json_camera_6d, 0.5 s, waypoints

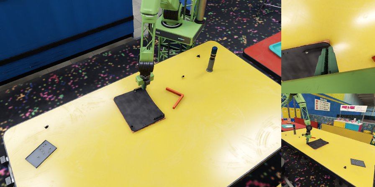R 22 -34 1654, -4 57 82, 88 -37 30, 5. Base. Camera 1971, -3 -68 -73
{"arm": {"position": [0.022, -0.034, 1.654], "rotation": [-0.470, -0.737, 0.486, 0.881, -0.365, 0.300], "gripper": 0.005}, "base": [0.000, 0.000, 0.000]}

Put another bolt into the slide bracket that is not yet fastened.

{"arm": {"position": [0.021, -0.032, 1.654], "rotation": [-0.477, -0.733, 0.485, 0.878, -0.370, 0.303], "gripper": 0.000}, "base": [0.000, 0.000, 0.000]}
